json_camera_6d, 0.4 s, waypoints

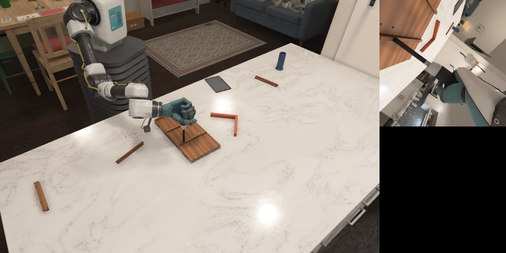R 26 -24 997, 84 43 -34, 54 -51 68, 0, tips 35 62 103, 20 35 71, 6 35 70, -9 30 65, -24 37 54. Base. Camera 832, -1 -74 -67
{"arm": {"position": [0.026, -0.024, 0.997], "rotation": [-0.123, 0.745, 0.656, 0.536, -0.506, 0.676], "gripper": 0.000, "thumb": [0.035, 0.062, 0.103], "index": [0.020, 0.035, 0.071], "middle": [0.006, 0.035, 0.070], "ring": [-0.009, 0.030, 0.065], "little": [-0.024, 0.037, 0.054]}, "base": [0.000, 0.000, 0.000]}

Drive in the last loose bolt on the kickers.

{"arm": {"position": [0.060, -0.015, 1.010], "rotation": [-0.341, 0.720, 0.604, 0.500, -0.405, 0.765], "gripper": 0.000, "thumb": [0.035, 0.065, 0.103], "index": [0.021, 0.044, 0.058], "middle": [0.006, 0.043, 0.057], "ring": [-0.010, 0.042, 0.055], "little": [-0.021, 0.036, 0.054]}, "base": [0.000, -0.001, 0.000]}
